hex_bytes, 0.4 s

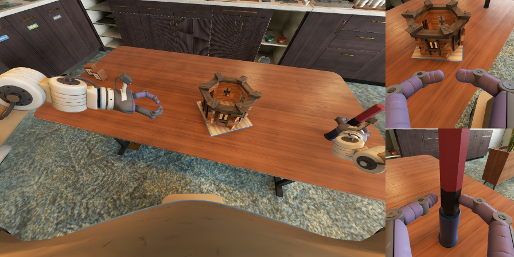R 723 461 349, 76 21 62, 63 0 -78, 29, tips 0 -25 143, 0 20 143. L -112 327 329, 79 50 36, 41 0 -91, 15, tips 0 16 130, 0 -15 130. Base. Head 0 55. Camera 596, 0 82 57, 100 0 0

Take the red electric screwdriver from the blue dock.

80380585980080080095B80071984A8009748818007FA805800800800E1F800800800800800800800800800800800
